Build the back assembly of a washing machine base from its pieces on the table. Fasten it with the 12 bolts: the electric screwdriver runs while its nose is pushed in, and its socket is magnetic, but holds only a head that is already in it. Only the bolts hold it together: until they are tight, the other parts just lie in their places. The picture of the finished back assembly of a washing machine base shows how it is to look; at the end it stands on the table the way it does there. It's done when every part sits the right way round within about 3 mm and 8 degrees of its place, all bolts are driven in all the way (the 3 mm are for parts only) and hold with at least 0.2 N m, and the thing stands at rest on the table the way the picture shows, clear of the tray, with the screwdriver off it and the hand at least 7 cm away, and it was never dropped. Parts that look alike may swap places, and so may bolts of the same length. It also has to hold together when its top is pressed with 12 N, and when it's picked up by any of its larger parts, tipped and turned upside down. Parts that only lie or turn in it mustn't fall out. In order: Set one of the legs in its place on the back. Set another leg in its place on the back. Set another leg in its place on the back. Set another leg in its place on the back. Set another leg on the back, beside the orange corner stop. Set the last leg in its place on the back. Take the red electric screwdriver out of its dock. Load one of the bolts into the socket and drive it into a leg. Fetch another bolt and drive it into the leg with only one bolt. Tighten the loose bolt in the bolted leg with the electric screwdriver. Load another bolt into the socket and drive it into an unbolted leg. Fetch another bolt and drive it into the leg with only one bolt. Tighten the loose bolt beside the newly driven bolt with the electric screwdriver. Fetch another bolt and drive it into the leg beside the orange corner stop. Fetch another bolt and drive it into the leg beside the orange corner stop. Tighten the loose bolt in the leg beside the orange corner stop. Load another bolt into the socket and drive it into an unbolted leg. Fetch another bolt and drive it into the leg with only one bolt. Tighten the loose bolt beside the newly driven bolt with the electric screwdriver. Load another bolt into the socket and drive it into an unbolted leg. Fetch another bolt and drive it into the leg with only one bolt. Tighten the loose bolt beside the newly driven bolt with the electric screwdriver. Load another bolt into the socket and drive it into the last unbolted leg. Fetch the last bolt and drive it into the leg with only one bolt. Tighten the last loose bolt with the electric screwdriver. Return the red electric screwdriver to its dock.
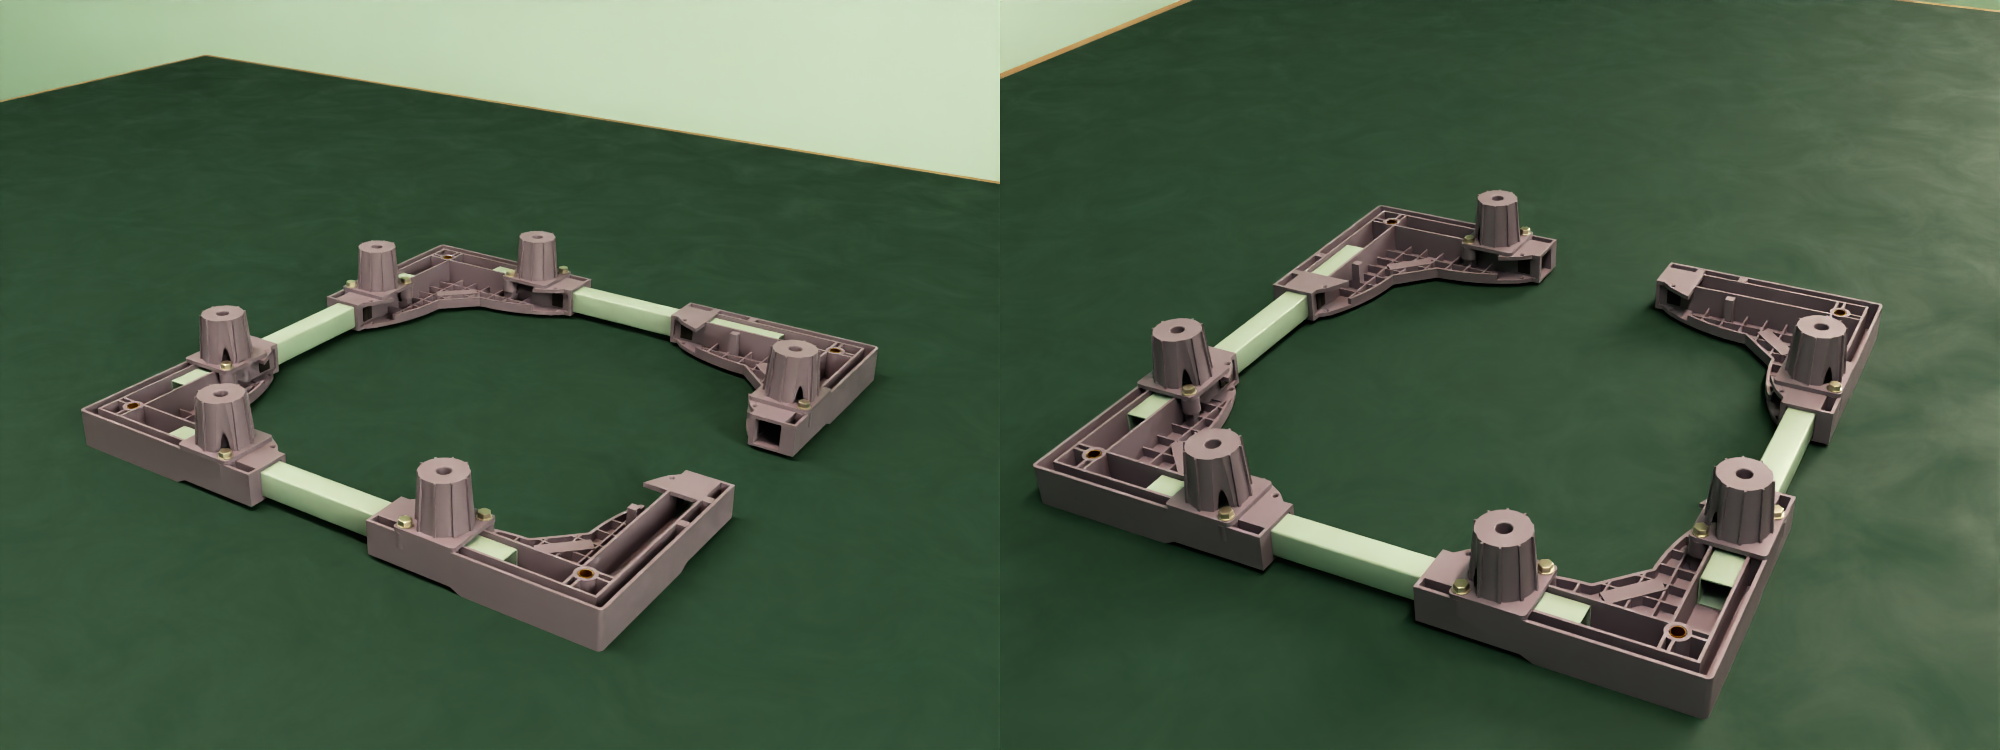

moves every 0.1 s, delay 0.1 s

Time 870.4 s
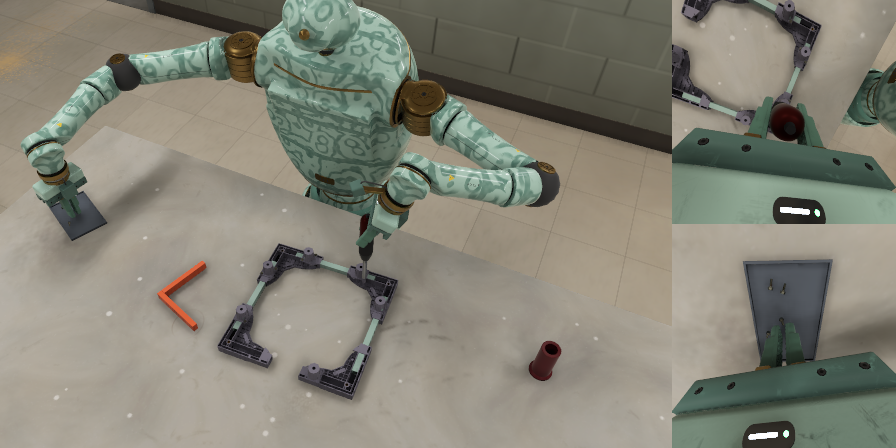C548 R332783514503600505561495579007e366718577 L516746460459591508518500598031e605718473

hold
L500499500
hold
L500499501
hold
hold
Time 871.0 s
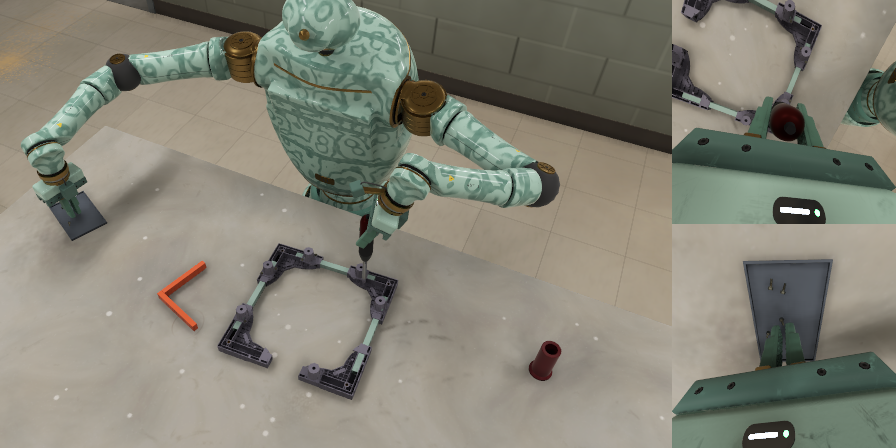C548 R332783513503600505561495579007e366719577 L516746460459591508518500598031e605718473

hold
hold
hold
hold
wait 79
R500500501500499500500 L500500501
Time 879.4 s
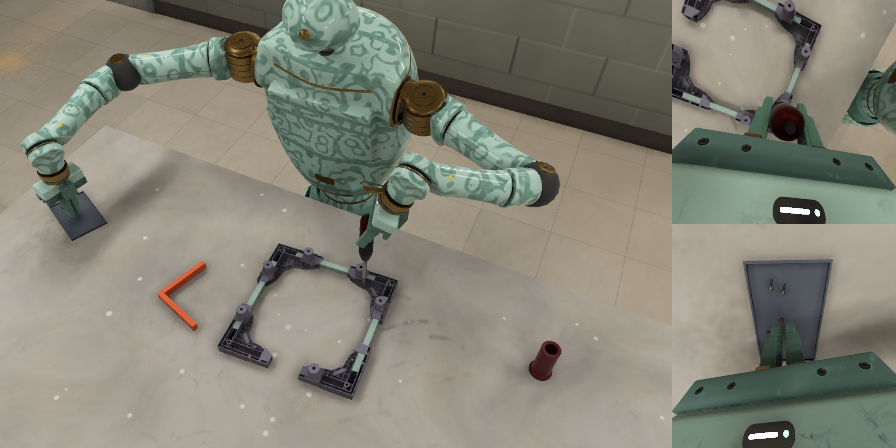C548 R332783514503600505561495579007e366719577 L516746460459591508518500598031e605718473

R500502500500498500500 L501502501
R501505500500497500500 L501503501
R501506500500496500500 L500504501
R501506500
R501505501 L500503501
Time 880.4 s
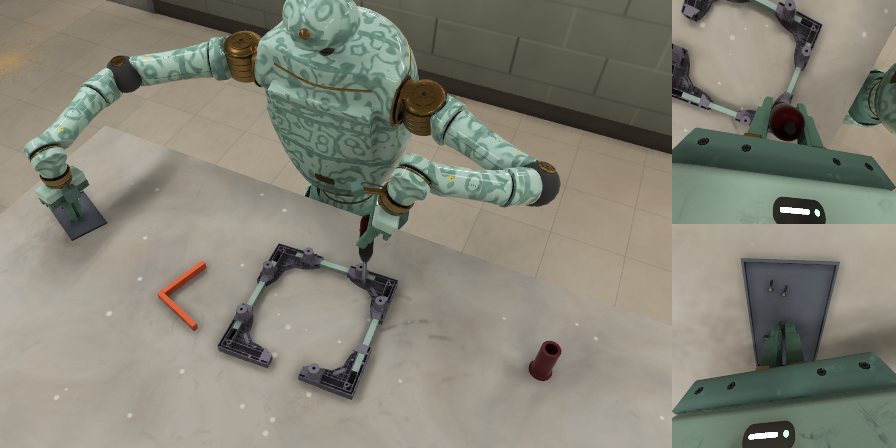C548 R332786514502600505557495582002e366720576 L516747460459591507518500598031e605718474

R500501500500500500500
hold
L500503500
hold
L500503501
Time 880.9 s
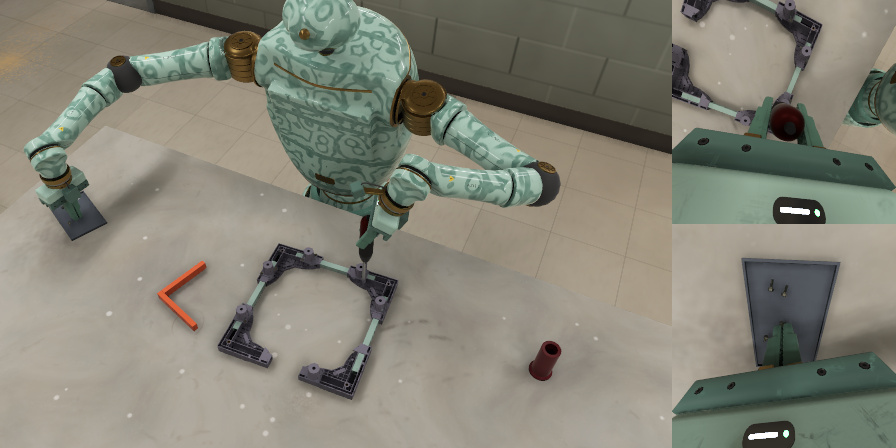C548 R332786514502600505557495582002e366720576 L516747460459591507518500598031e605718474

R500500500 L500503501
R500499500
R500496500
R500490500
R500484500
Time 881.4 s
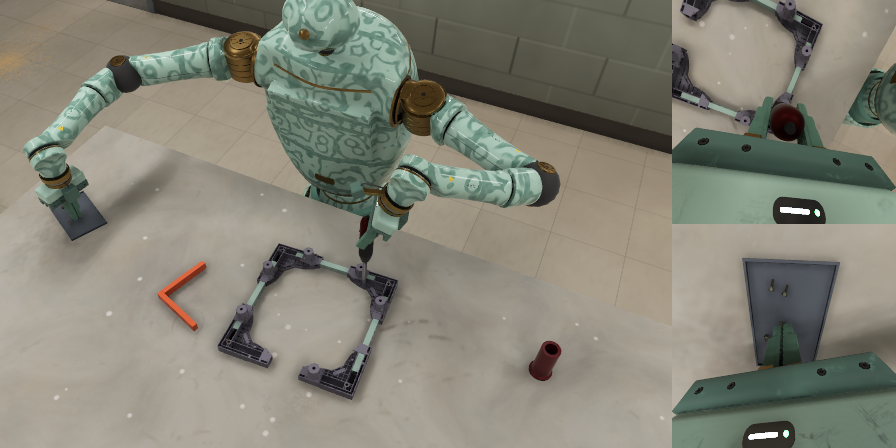C548 R332785514502600505557495582002e366719577 L516747460459591507518500598031e605718474

R500479501
R500480501 L500503500
R500485500
R500492500
L501503501
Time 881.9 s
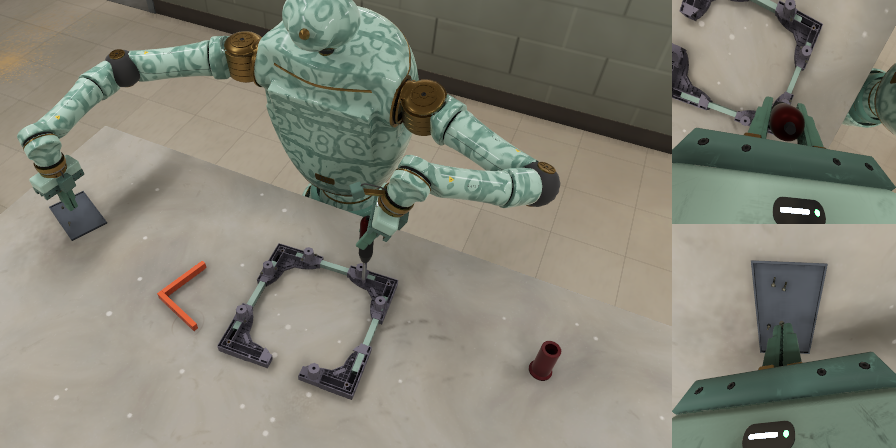C548 R332777514502600505557495582002e366716577 L516747460459591508518500598031e605718474

hold
hold
hold
hold
hold
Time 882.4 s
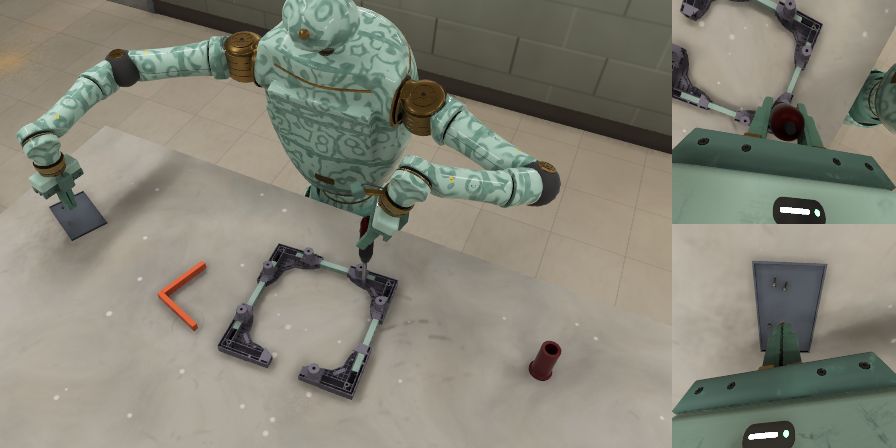C548 R332776514502600505557495582002e366716577 L516748460459591507517500599031e606718474

hold
hold
L500503501
hold
hold
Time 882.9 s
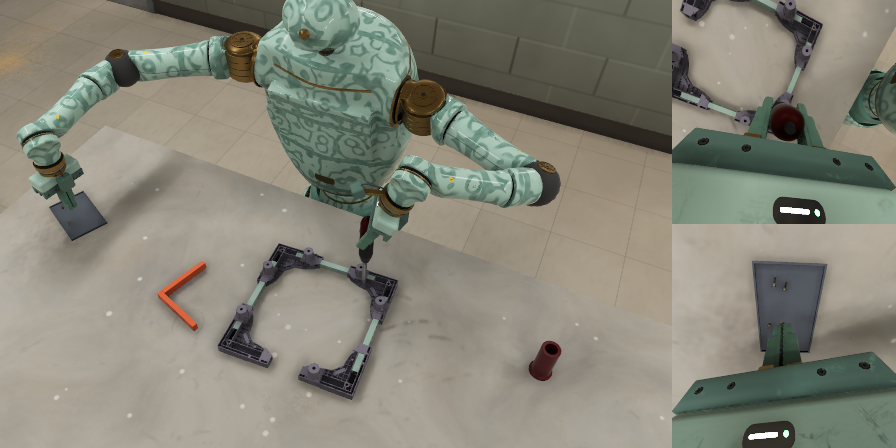C548 R332776514502600505557495582002e366716577 L516748460459591507518500598031e606718474

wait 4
L500501501
L500498501
L500498501
L500499501
hold
hold
hold
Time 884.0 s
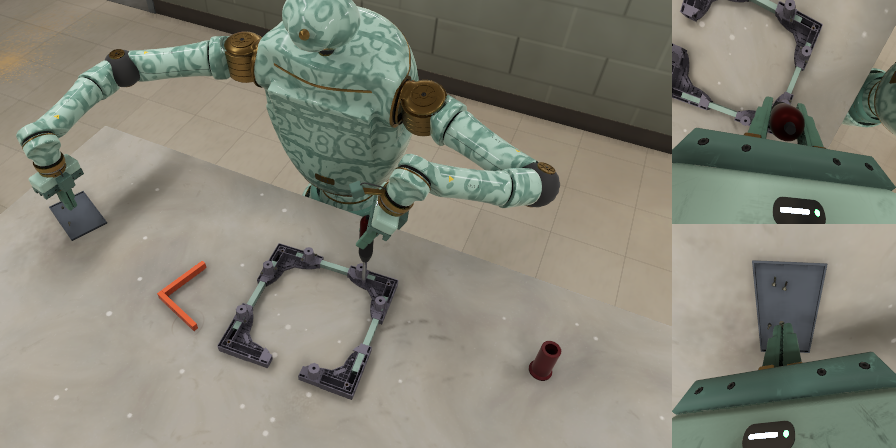C548 R332776514502600505557495582002e366716577 L516747460460591507518500598031e605718473

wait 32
L503500501500500501500
L507500502500500504500
L512501502500500507500
L516502503501500509500
R500499500 L519503503501500510500
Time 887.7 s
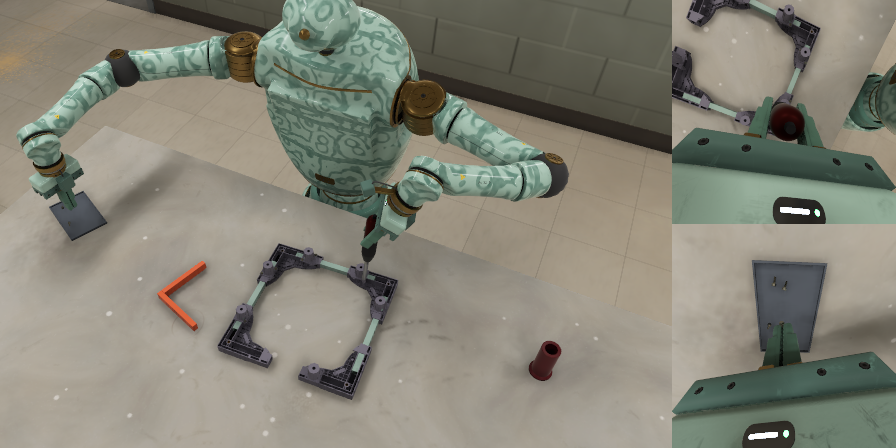C548 R332776514502600505557495582002e366716577 L520747461449585506517503598031e614715483

L521504503501501510500
L521504503501501510500
L521504502501500510500
L519505502500500510500
L518505501500501509500
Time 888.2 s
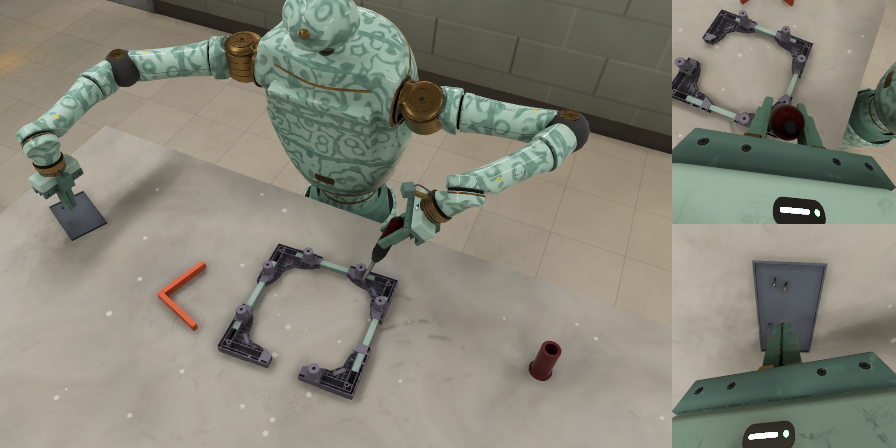C548 R332776514502600505557495582002e366716577 L528749461428569505516509598031e625703503

L515504501500501507500
L511501501500500505500
L507496500500499504500
L503490499
L498484497500500500500
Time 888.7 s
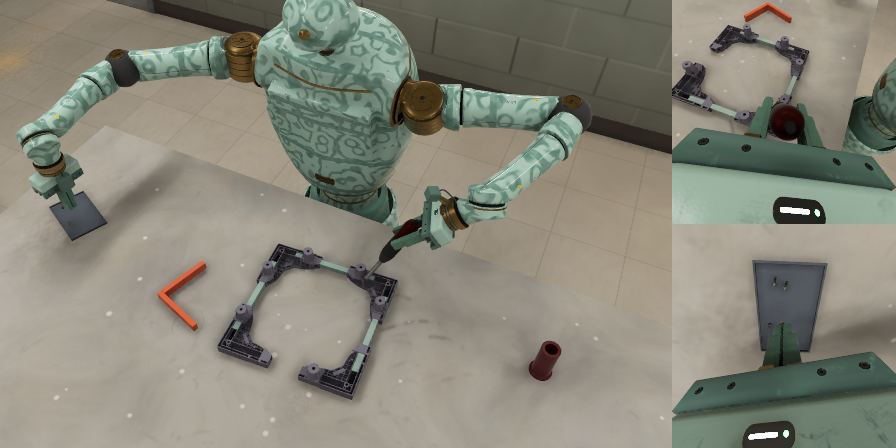C548 R332776514502600505557495582002e366716577 L533748461421561505515511598031e627701509

L492481495500501498500
L483482489500501495500
L475485484500500492500
L467487485501500488500
L464488492501500485500
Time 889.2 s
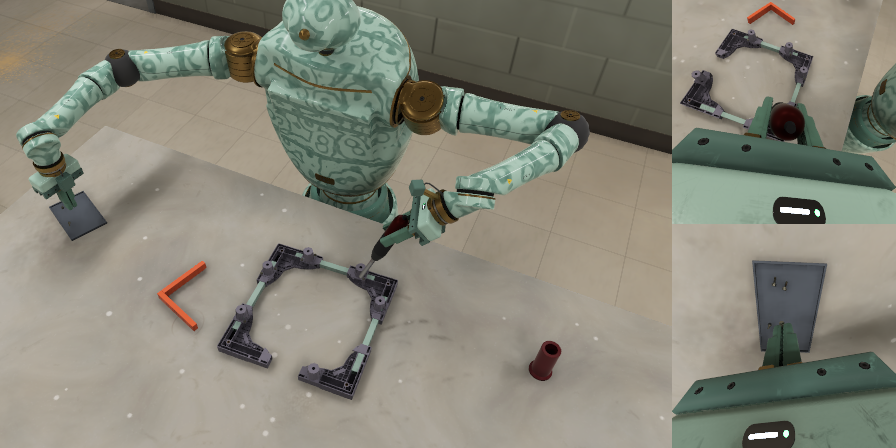C548 R332776514502600505557495582002e366716577 L524740455430571507518507598031e621709493

L467488505501499483500
L472488518501499482500e458515451
L481492530500500483500
L490497535500500486500
L497504530500500490500
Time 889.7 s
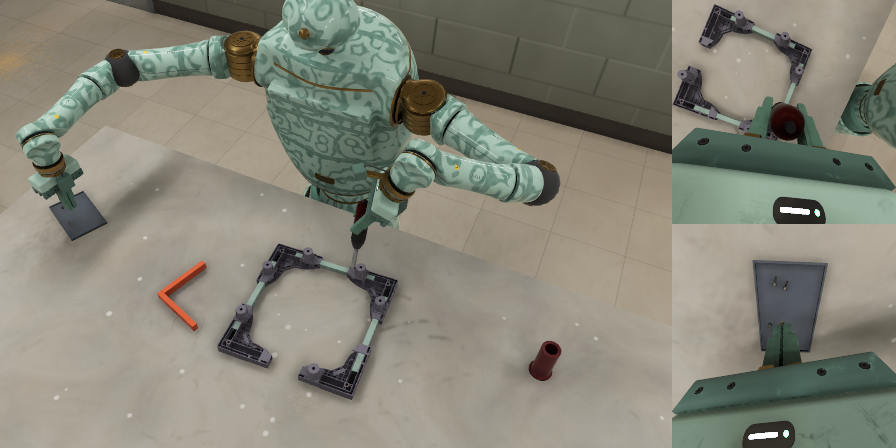C548 R332776514502600505557495582002e366716577 L512736465454589507518501598031e603716471

L500509520501500494500
L501513509501500497500
L502514502
L502511499
L502506499
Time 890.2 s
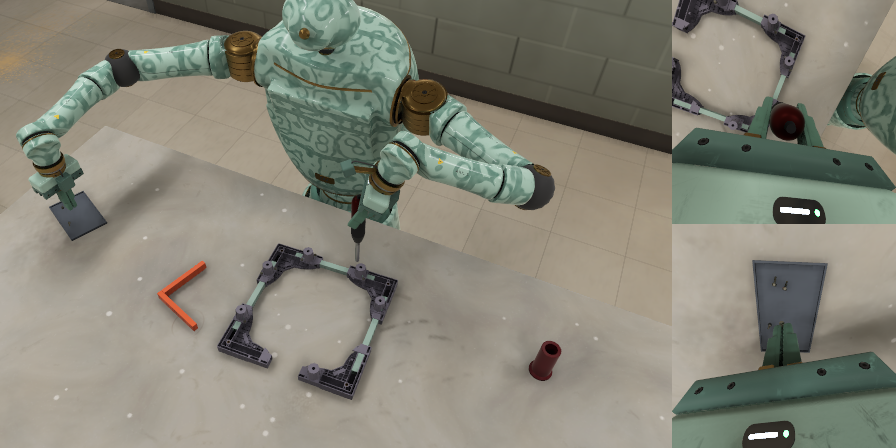C548 R332776514502600505557495582002e366716577 L512742469459591508517500598031e602717471

hold
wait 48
L500500500
L501501500
L501503499
L501503499
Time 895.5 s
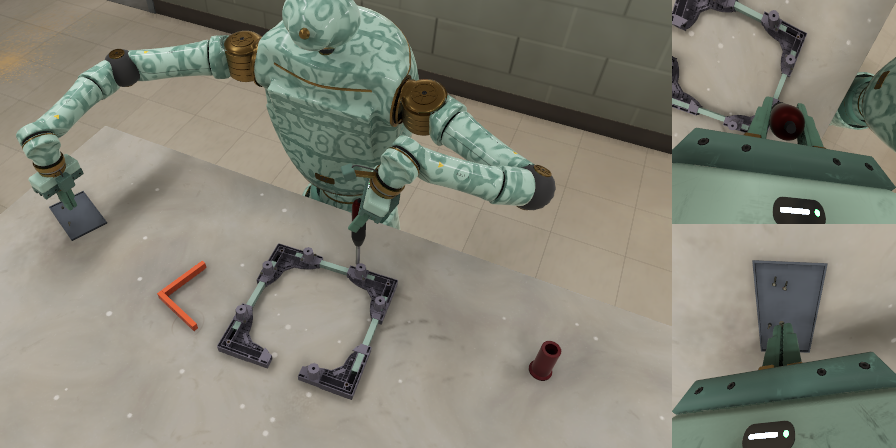C548 R332776514502600505557495582002e366716577 L512744469459591508518500598031e602718471

L500502499
L500502499
L500502500
L501501500
L501500500
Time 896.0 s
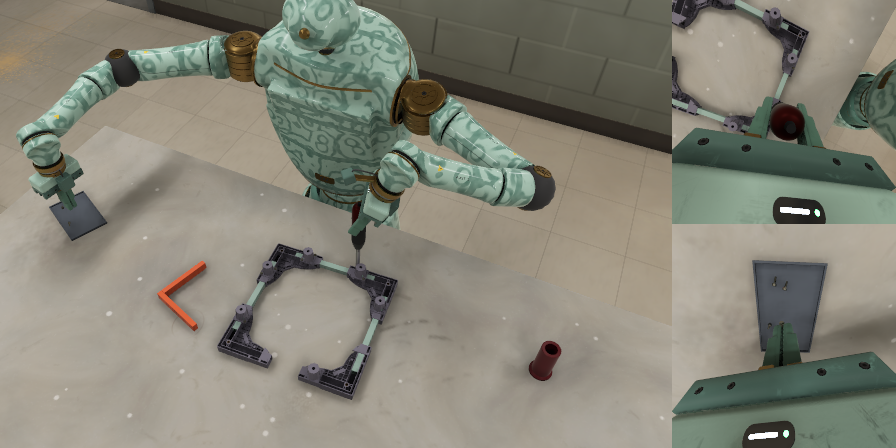C548 R332776514502600505557495582002e366716577 L512746468459591508518499598031e603718471

L501500500
L501499501
hold
L500500502
hold
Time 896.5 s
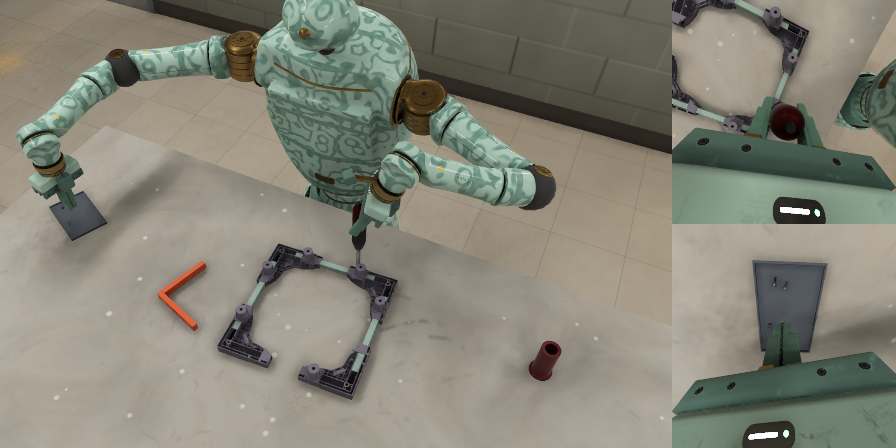C548 R332776514502600505557495582002e366716577 L512746468459591508517500598031e603718471

L499500501
L500501500
L500502500
L501503500
L501504500
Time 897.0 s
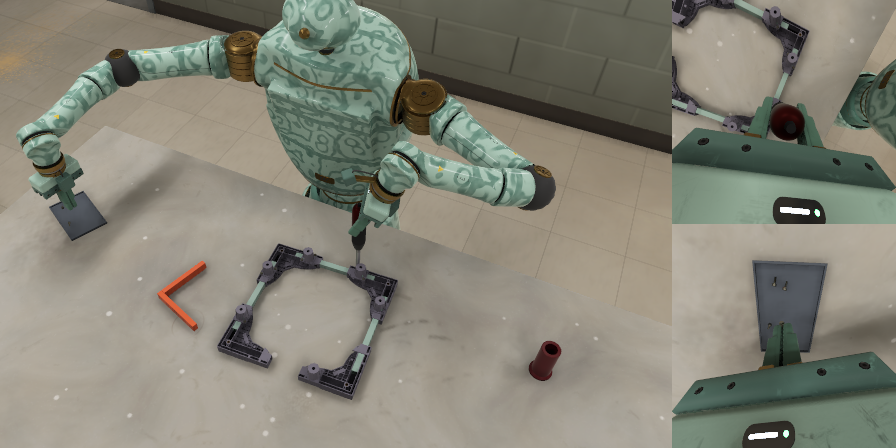C548 R332776514502600505557495582002e366716577 L512746468459591508518500598031e603719471

L501505500
L500504501500500499500
L501504501
hold
L501504500
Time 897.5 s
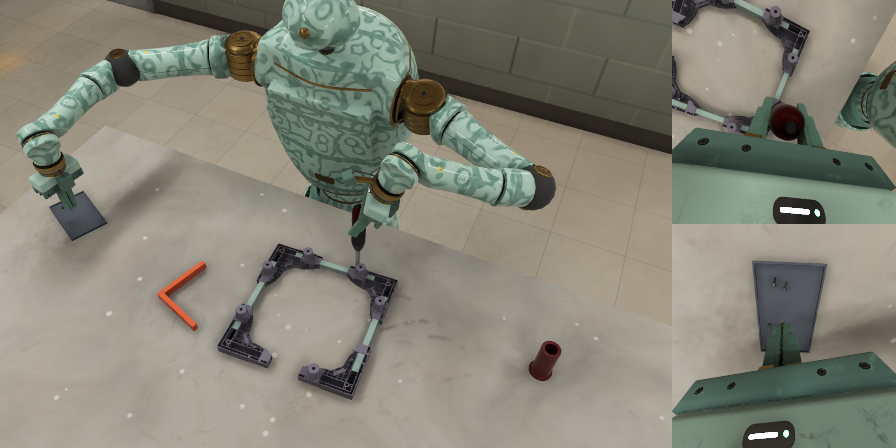C548 R332776514502600505557495582002e366716577 L512747468459591507517500598031e603719472

hold
hold
L500503501
hold
hold
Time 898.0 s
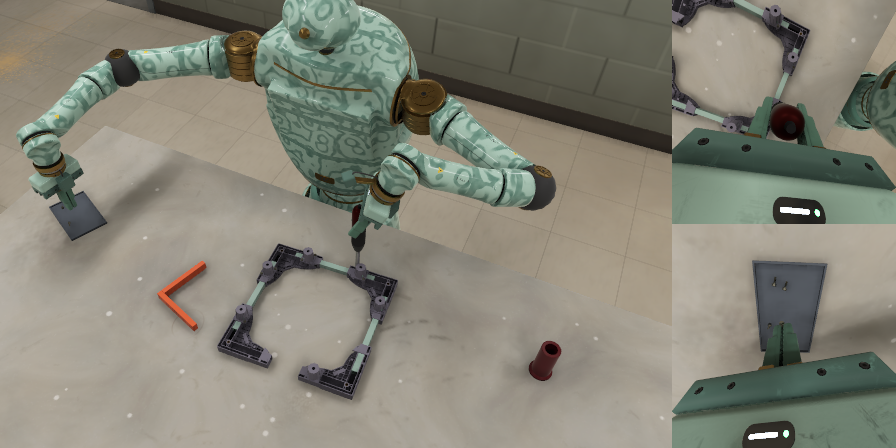C548 R332776514502600505557495582002e366716577 L512747468459591507517500598031e603719471

hold
hold
L500503500
hold
hold
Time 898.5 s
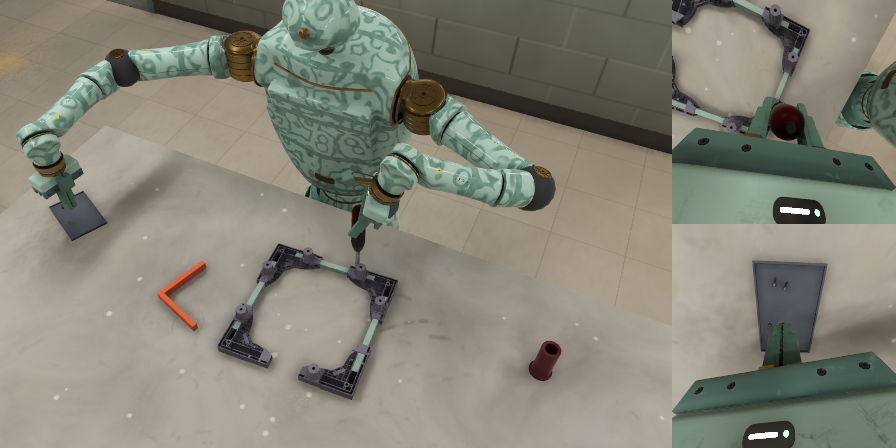C548 R332776514502600505557495582002e366716577 L512748468459591507517500598031e603719472

hold
hold
hold
L501503500
hold
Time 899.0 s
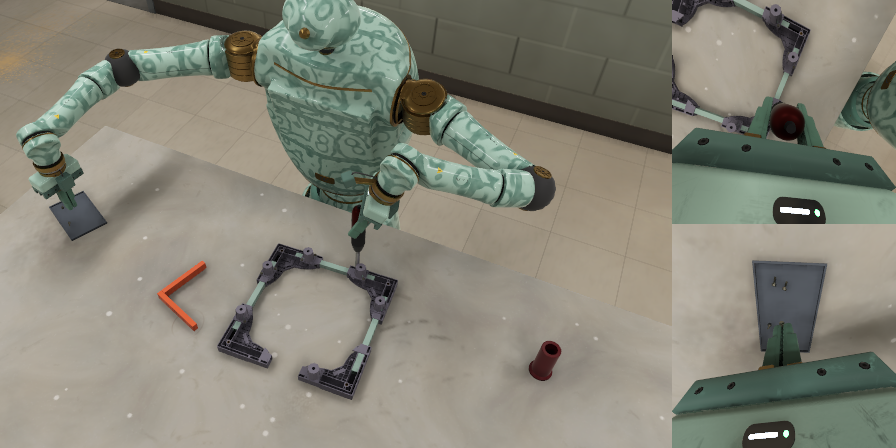C548 R332776514502600505557495582002e366716577 L512748468459591507517500598031e603719472

hold
hold
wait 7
L501499500
L501497501
L501498501
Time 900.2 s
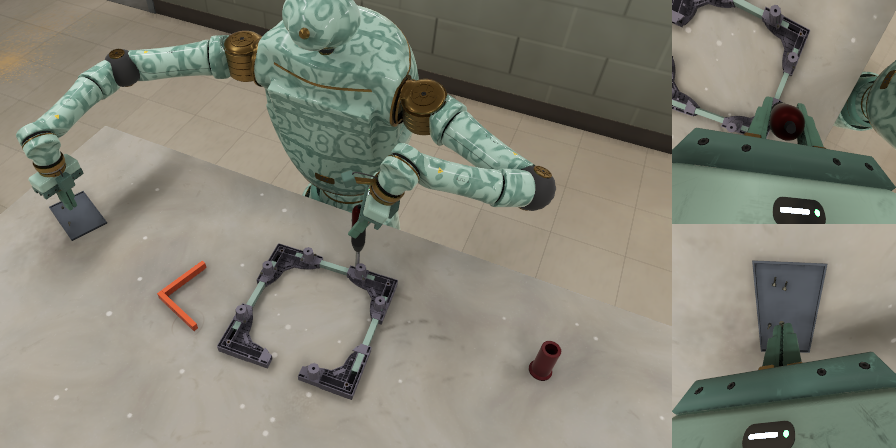C548 R332776514502600505557495582002e366716577 L512747468459591508517500598031e603719472

hold
hold
hold
hold
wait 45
R502499500500499500500 L500499500500500499500
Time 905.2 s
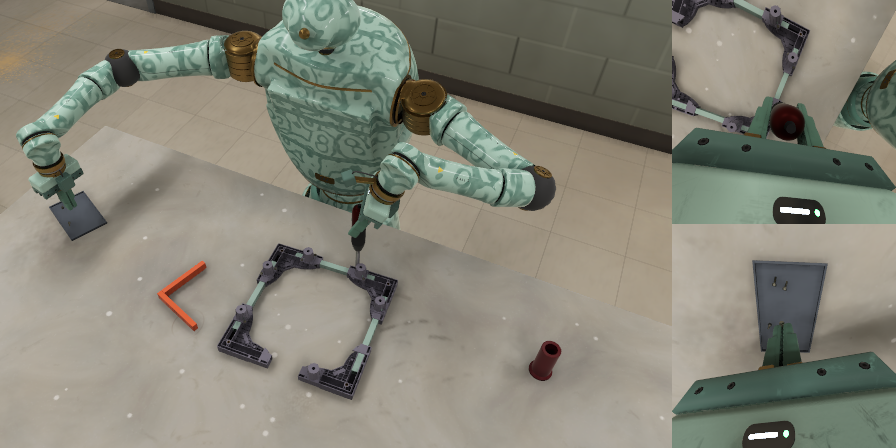C548 R332776514502600505557495582002e366716577 L512747468459591507517500598031e603719472

R506499499499495499500 L497499500500500497500
R512498497498490498500 L493499500500500495500
R520497494497482496500 L488500499500500492500
R528495491495475494500 L485500499501500490500
R536495489493468493500 L482501499501500489500
